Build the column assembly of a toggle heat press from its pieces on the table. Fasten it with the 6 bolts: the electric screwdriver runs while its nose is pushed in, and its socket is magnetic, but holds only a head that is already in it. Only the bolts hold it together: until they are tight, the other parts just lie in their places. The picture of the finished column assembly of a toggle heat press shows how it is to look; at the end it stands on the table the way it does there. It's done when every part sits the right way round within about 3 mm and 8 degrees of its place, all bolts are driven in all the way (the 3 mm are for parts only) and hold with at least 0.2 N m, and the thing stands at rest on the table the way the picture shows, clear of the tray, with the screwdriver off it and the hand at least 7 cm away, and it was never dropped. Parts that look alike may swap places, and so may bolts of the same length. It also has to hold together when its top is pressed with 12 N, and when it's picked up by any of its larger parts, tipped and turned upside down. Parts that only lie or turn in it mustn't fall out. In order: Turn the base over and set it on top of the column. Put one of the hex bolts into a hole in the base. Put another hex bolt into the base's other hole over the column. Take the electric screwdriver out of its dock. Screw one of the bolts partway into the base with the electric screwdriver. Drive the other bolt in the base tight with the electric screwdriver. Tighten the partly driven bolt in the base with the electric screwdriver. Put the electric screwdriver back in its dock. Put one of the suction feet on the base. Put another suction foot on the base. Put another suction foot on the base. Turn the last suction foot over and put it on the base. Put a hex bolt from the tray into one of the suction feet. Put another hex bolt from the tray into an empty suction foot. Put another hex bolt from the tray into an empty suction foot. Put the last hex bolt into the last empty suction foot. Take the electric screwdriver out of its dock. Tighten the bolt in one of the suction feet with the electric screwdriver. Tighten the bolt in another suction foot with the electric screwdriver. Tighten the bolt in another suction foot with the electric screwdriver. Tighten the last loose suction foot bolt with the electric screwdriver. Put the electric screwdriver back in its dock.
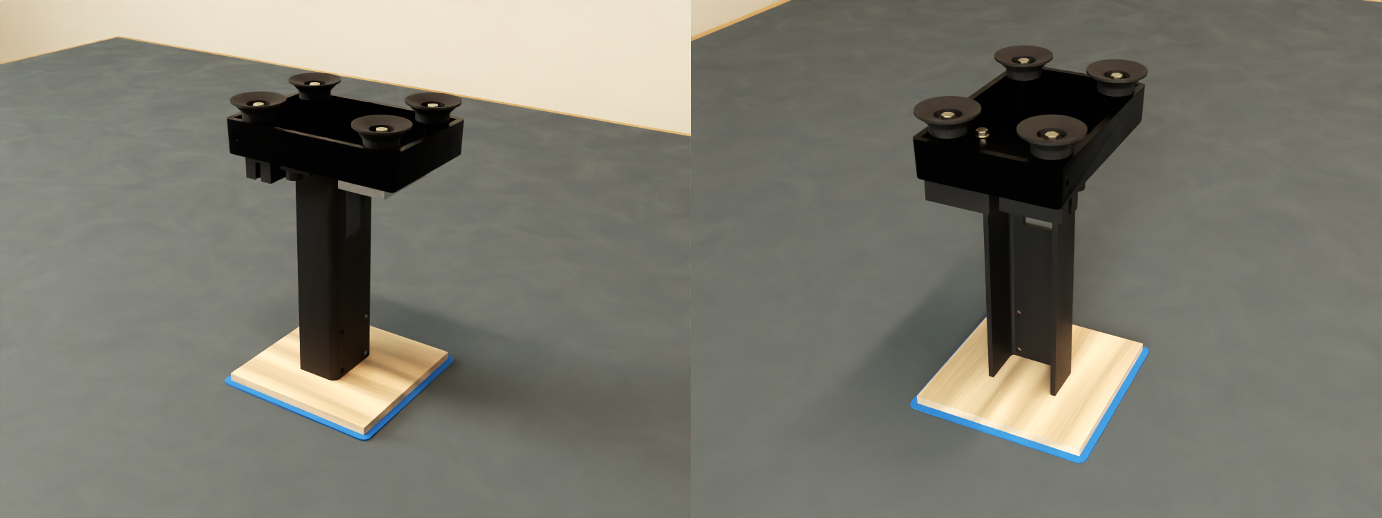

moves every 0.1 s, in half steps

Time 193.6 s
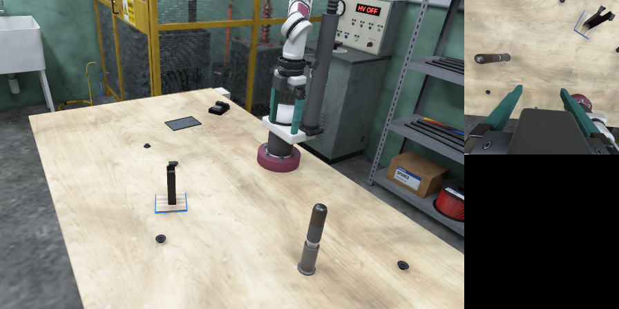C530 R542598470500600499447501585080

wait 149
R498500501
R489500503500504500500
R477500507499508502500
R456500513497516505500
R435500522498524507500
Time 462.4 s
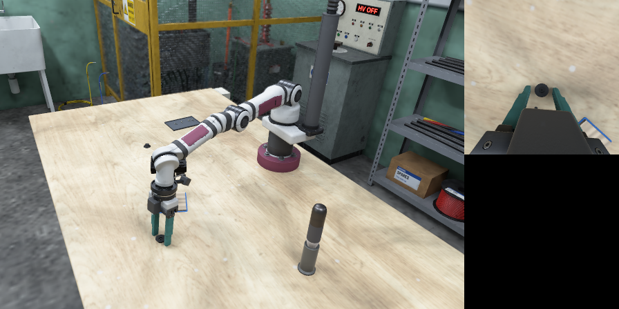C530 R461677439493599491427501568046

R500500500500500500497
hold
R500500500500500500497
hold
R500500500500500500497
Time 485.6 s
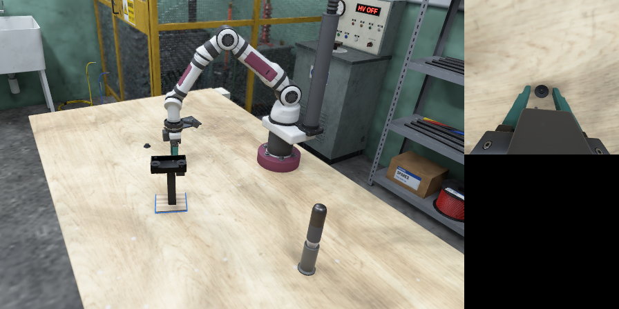C530 R457677540499600499472500596045

hold
R500500500500500500497
hold
R500500500500500500497
hold
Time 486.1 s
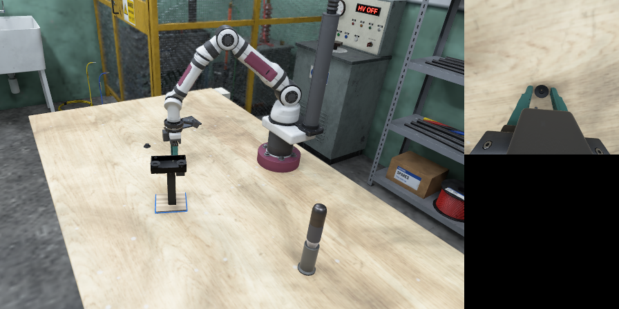C530 R457677540499600499472500596037

R500500500500500500497
hold
R500500500500500500497
hold
R500500500500500500497
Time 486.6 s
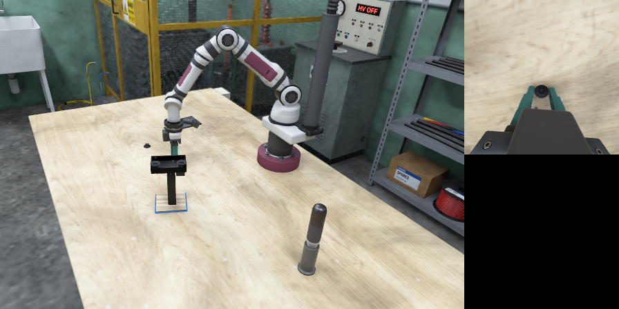C530 R457677540499600499472500596031

hold
R500500500500500500497
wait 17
R500496500
R500480500
R499462498
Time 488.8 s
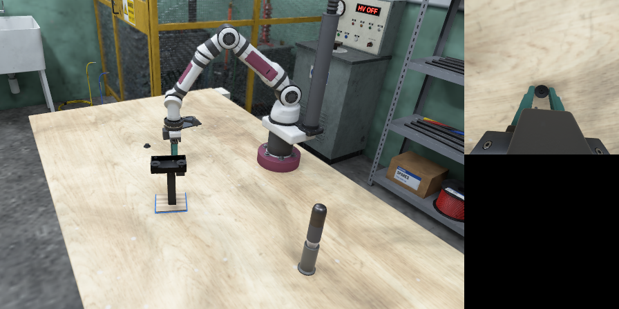C530 R457675540499600499472500596029

R498458488500496500500
R495458476500494500500
R490448461502490499500
R488434447500488500500
R490426438501488502500
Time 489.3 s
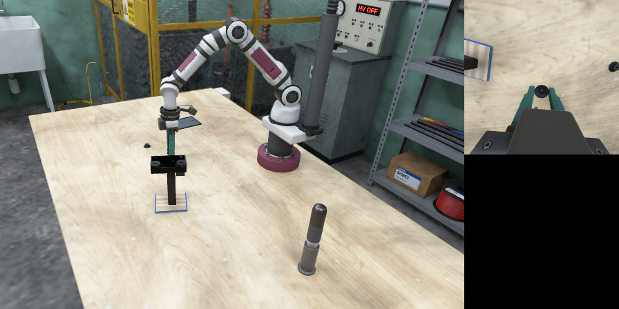C530 R455660531498600500464500593029

R489422434499488502500
R486420431499488502500
R486418431499488502500
R486420431497490505500
R486424431497492505500
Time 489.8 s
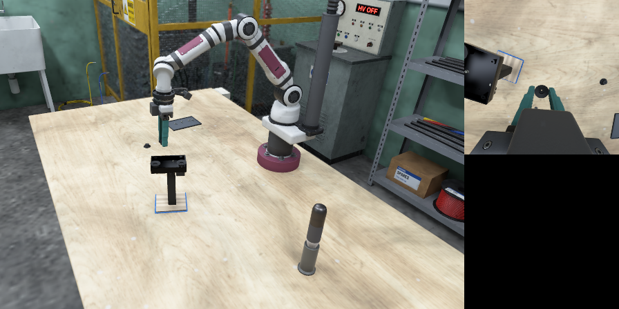C530 R452641515495600499456498590029

R487434435497492503500
R491450436498492501500
R498468423499492496500
R501486414500492492500
R504502424500494492500
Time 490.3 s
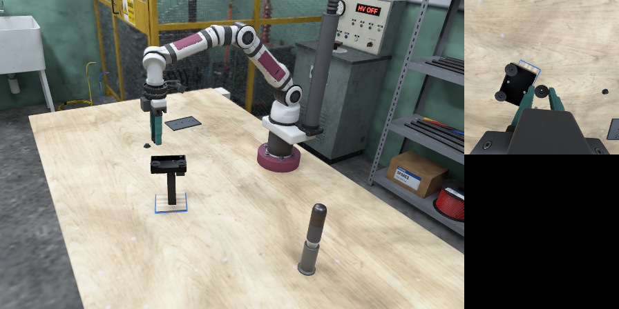C530 R450629493498600499449500586029

R504514443500496494500
R501524468
R498528488
R499520496498498501500
hold
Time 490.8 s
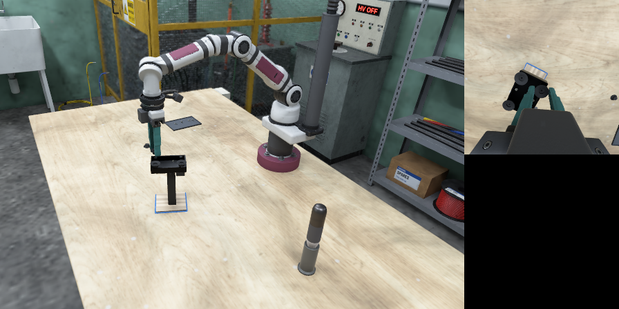C530 R451634487500600499447501585029

hold
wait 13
R500502500
R500508500
R500514500
R500516500
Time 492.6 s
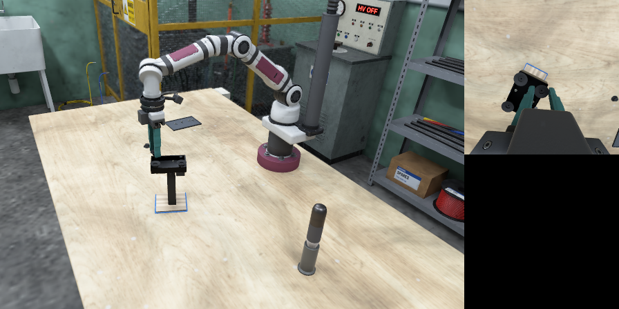C530 R451635487500600499447501585029

R500514500
R500510500
R500506500
hold
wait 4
R500500500500500500509
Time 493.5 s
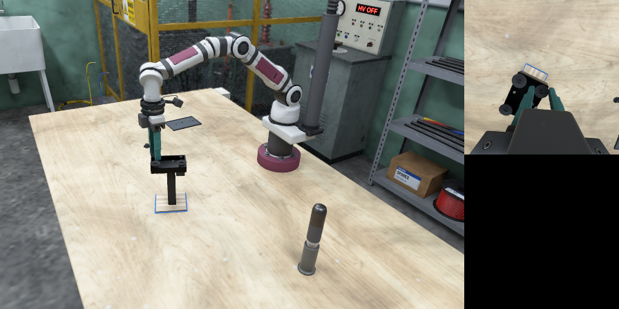C530 R451638487500600499447501585029

hold
hold
hold
hold
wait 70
R501488502
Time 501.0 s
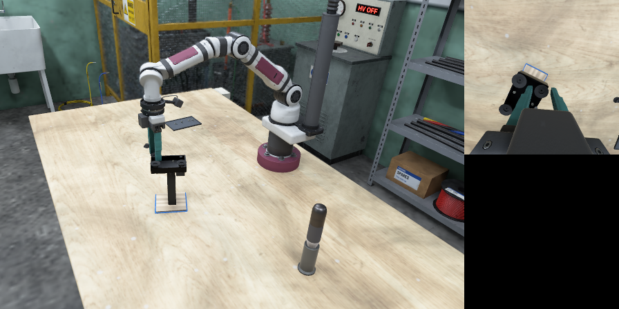C530 R451638487500600499447501585038

R499470502
R493466512505496503500
R485476525510492505503
R471488548519484509500
R459496571531476512497
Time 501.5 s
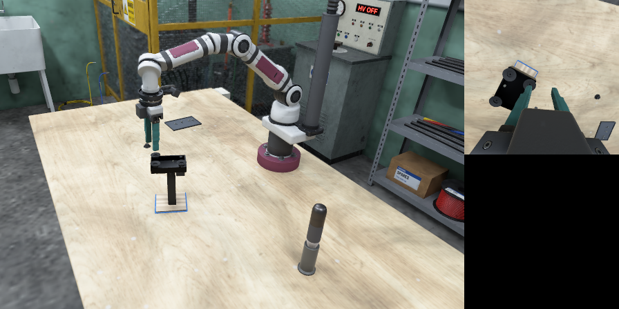C530 R446631495494599509440490580041

R451502588539470511500
R450508597545468510500
R455518601547466503500
R464530603549468496500
R472542602552470491500
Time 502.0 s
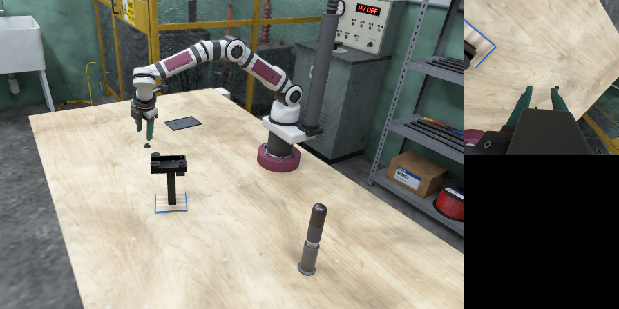C530 R435636521485589543421463549038

R479548598550470487500
R481552598551470481500
R481552598549472477503
R481550598549472477500
R483550597549472475500
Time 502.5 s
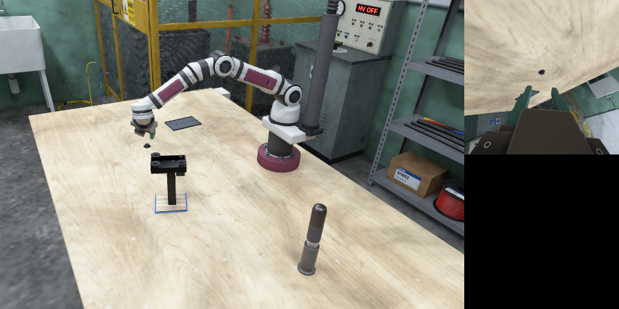C530 R430650547484566574406466510041

R483552595546472472497
R480552594545474470500
R481550589541476471497
R481544581536478474500
R484540563529484479500
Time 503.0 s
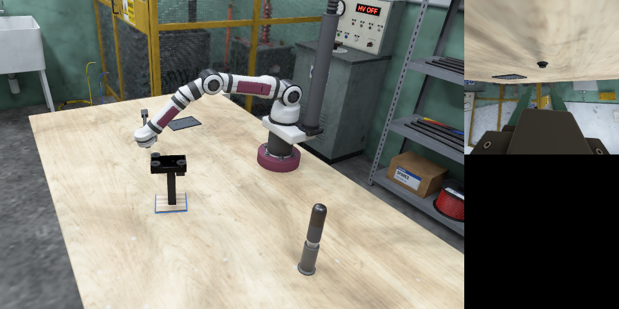C530 R425662570481540589402493482036

R489536545521488485500
R494534527510492493500
R497536511505496496500
R499526502
hold
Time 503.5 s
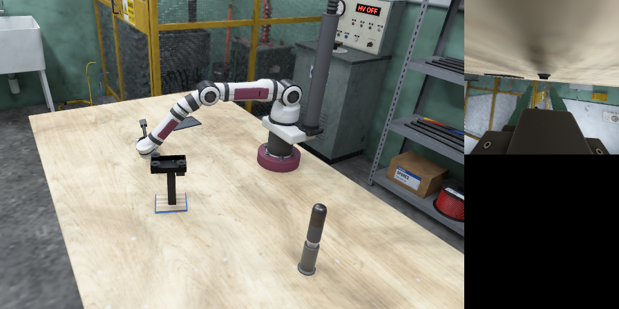C530 R424670575479534592403500478036

hold
hold
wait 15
R500506500
R496516501
R496520501
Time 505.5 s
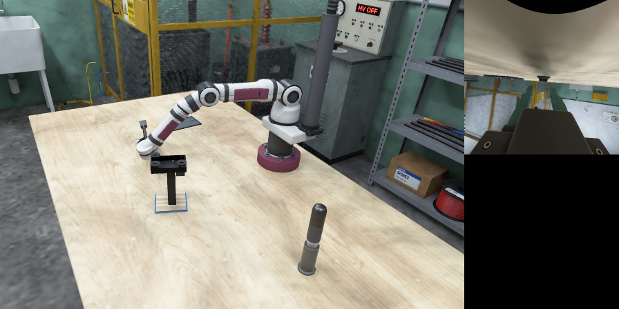C530 R423671575479535591403500478036

R498520501
R498516501
R501512502
R501508502
R500504500
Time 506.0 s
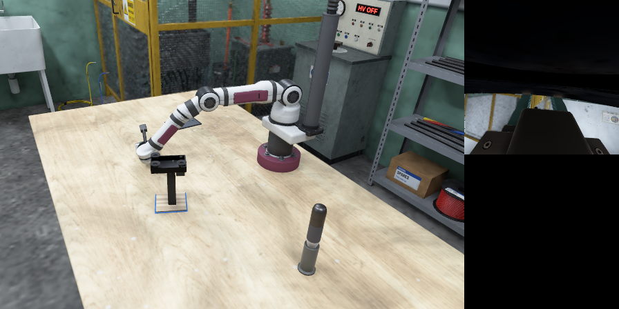C530 R423675575479534591403500478036

hold
hold
R500500500500500500493
hold
R500500500500500500493
R500500500500500500493
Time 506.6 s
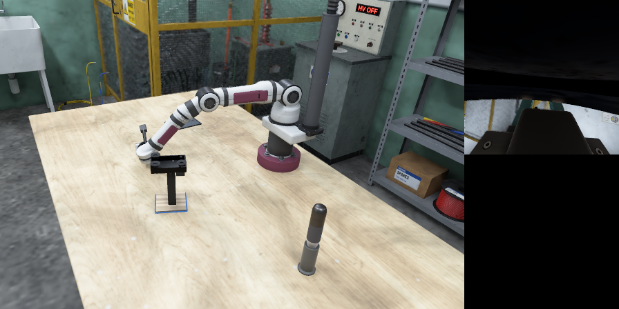C530 R423675575479534591403500478028

hold
R500500500500500500493
hold
R500504500498500499493
hold
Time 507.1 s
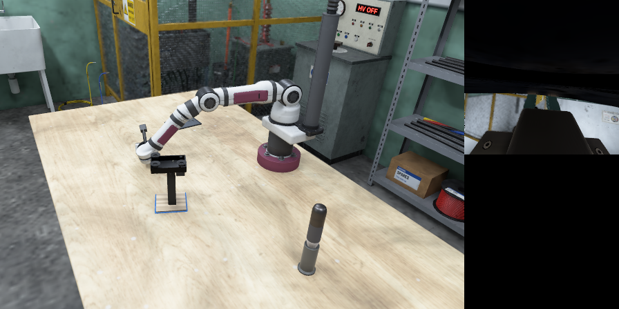C530 R423675575479534592403500478018

hold
hold
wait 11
R500498500
R500480500
R501464496496502499500
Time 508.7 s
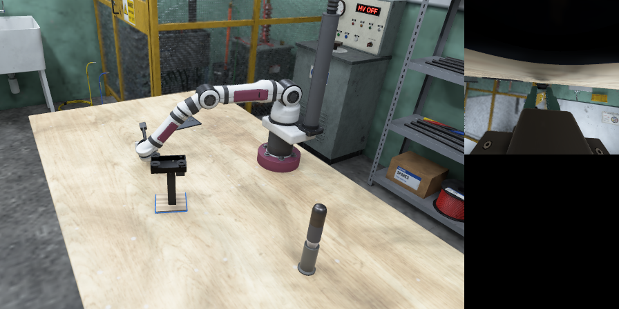C530 R423672575479536591403500477018

R505470488488506495500
R508482479478512488500
R514490462459516483500
R518494449443518477500
R521496439432516475500
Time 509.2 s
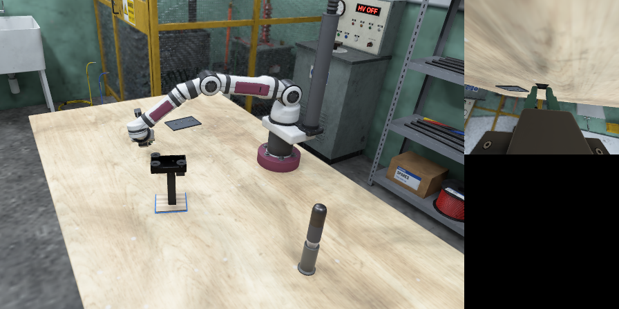C530 R427668566496566575401508488018

R521494431424510475500
R520490427418506479500
R519490425415504480500
R519494423413502482500
R520498421412502487500
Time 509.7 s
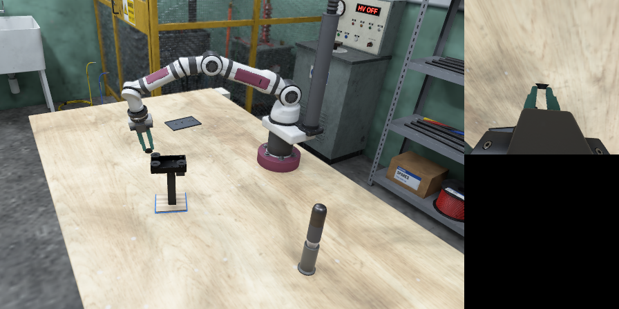C530 R432666546513598512403515482018

R523504422414504491500
R525510424412506493500
R525512424413512497500
R524512426416520500500
R520512434423526502500
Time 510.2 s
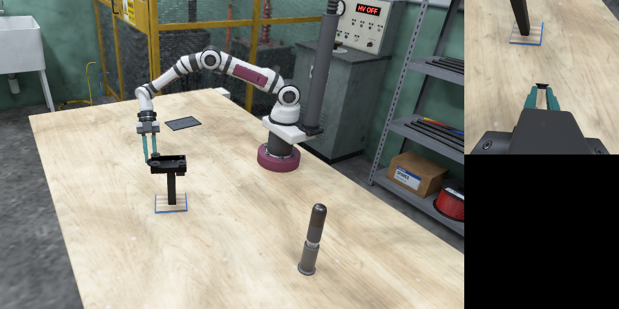C530 R438669526513580441401504484018

R516514443436528503500
R511516455455526503500
R508518470471520502500
R506524486484512501500
R503526495
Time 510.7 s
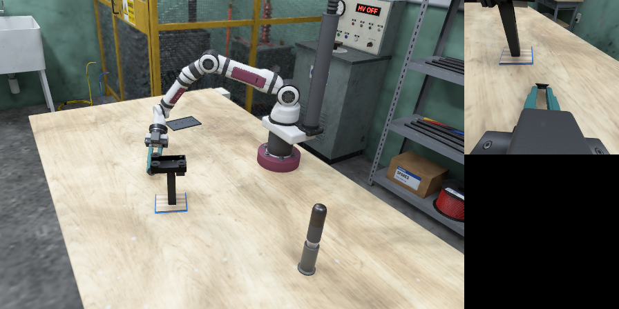C530 R440674518499558418400500501018

R501520498
R500514500
hold
hold
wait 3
R500500500500500500515
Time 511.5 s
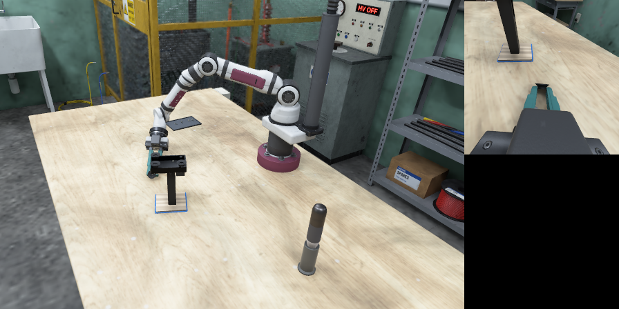C530 R440676517499558418400500501018

R500500500500500500504
hold
hold
R500500500500500500505
hold
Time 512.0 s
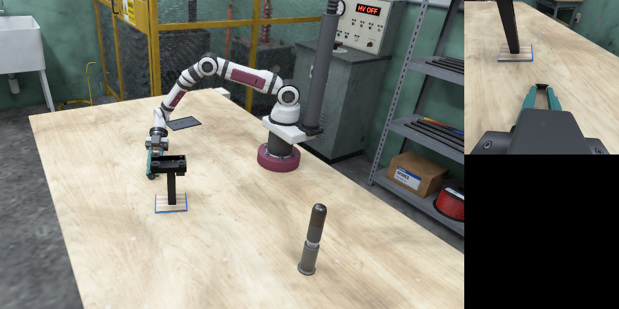C530 R440676518499558418400500501022

hold
hold
R500500500500500500506
hold
R500500500500500500513
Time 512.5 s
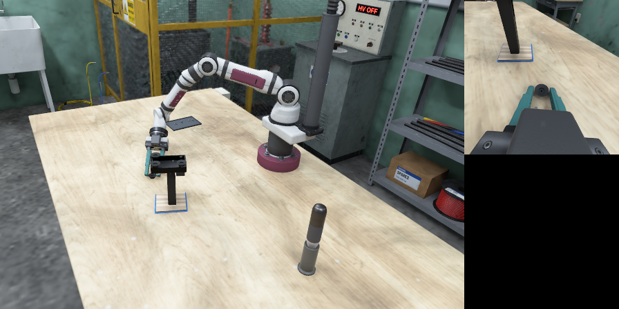C530 R440676518499558418400500501040

hold
hold
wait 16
R500496500
R500482500
R500468500
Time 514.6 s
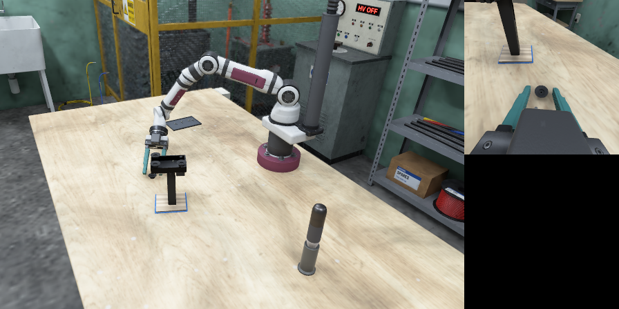C530 R440675518499558418400500501046

R500470500507494502500
R501482498516486504500
R505496496526474509500
R505502496535466512500
R503504495544462516500
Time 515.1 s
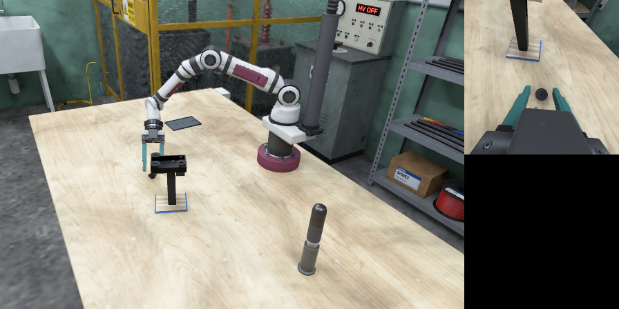C530 R441671517508571430401495484046

R503504495549460519500
R501506498550460520500
R499504498548460521500
R499502496546460522500
R497500497546462522500
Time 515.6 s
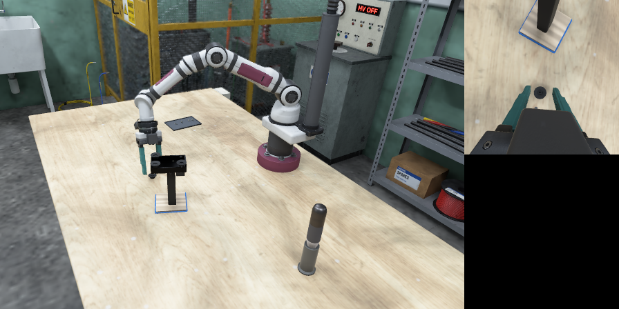C530 R441672515509597476418494443046

R497500497540466521500
R497500497532470517500
R498500499522480512500
R498498499515488508500
hold
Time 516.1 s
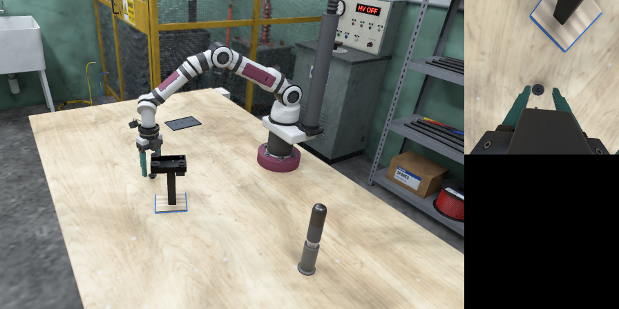C530 R440672515499600499431499427046

hold
R500500500500500500500
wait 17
R499502502
R499510511
R501516516
